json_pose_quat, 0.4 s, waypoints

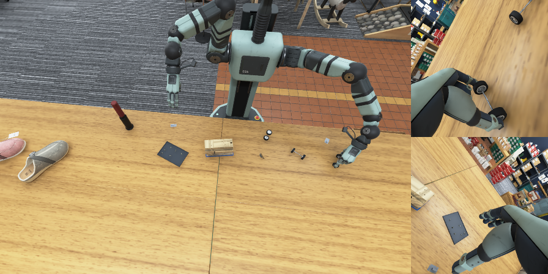R 431 -358 287, 0 0 -100, 100 0 0, 81, tips 13 -10 103, 18 89 104, 3 89 105, -11 90 102. L 541 489 22, 0 0 -100, -87 49 0, 47, tips 12 1 105, 13 -80 107, 5 -37 53, -8 -36 47. Base. Camera 1011 -151 983, -48 -7 -87, -12 99 -1
{"right": {"position": [0.431, -0.358, 0.287], "rotation": [0.001, -0.707, -0.707, 0.001], "gripper": 0.081, "thumb": [0.013, -0.010, 0.103], "index": [0.018, 0.089, 0.104], "middle": [0.003, 0.089, 0.105], "ring": [-0.011, 0.090, 0.102]}, "left": {"position": [0.541, 0.489, 0.022], "rotation": [0.000, 0.506, -0.863, -0.001], "gripper": 0.047, "thumb": [0.012, 0.001, 0.105], "index": [0.013, -0.080, 0.107], "middle": [0.005, -0.037, 0.053], "ring": [-0.008, -0.036, 0.047]}, "base": [0.000, 0.000, 0.000]}

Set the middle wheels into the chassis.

{"right": {"position": [0.432, -0.359, 0.287]}, "left": {"position": [0.541, 0.487, 0.037], "rotation": [0.001, 0.506, -0.863, -0.002], "gripper": 0.031, "thumb": [0.013, -0.016, 0.106], "index": [0.013, -0.066, 0.108]}}
